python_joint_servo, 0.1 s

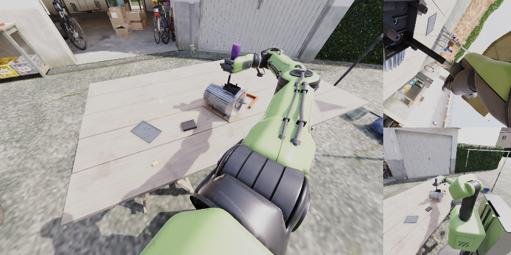R joints -11 90 36 87 -7, 432 -665 268, 99 -6 -12, 5 99 -10, 0, tips 11 60 118, 20 49 119, 6 44 75, -9 36 67. Torso joints 568. Base. Head -48 50. Camera 101 -57 559, 43 -48 -76, -74 -67 0
arm.servo_j([-0.184, 1.563, 0.625, 1.523, -0.114])
arm.gripper.move(0.000)
arm.move_thumb(0.011, 0.060, 0.118)
arm.move_index(0.020, 0.049, 0.119)
arm.move_middle(0.006, 0.044, 0.075)
arm.move_ring(-0.009, 0.036, 0.067)
torso.move(0.568)
base.move(0.000, 0.000, 0.000)
head.move(-0.838, 0.871)

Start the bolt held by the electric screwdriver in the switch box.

arm.servo_j([-0.186, 1.558, 0.627, 1.513, -0.117])
arm.move_thumb(0.019, 0.080, 0.106)
arm.move_index(0.020, 0.036, 0.112)
arm.move_middle(0.006, 0.043, 0.072)
arm.move_ring(-0.009, 0.038, 0.063)
head.move(-0.836, 0.872)
